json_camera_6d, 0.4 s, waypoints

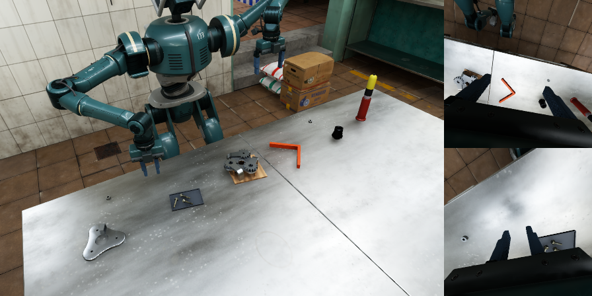R -258 85 1085, 3 78 62, 97 -18 18, 34. L 196 -336 1241, 3 79 62, 87 -32 37, 110. Base. Camera 806, -3 -79 -62
{"right": {"position": [-0.258, 0.085, 1.085], "rotation": [-0.258, -0.592, 0.763, 0.966, -0.184, 0.184], "gripper": 0.034}, "left": {"position": [0.196, -0.336, 1.241], "rotation": [-0.488, -0.529, 0.694, 0.872, -0.321, 0.370], "gripper": 0.110}, "base": [0.000, 0.000, 0.000]}

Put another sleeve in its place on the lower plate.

{"right": {"position": [-0.407, 0.139, 1.057], "rotation": [-0.170, -0.605, 0.778, 0.985, -0.131, 0.113], "gripper": 0.034}, "left": {"position": [0.196, -0.335, 1.241], "rotation": [-0.488, -0.529, 0.694, 0.872, -0.321, 0.369], "gripper": 0.110}, "base": [0.000, 0.000, 0.000]}
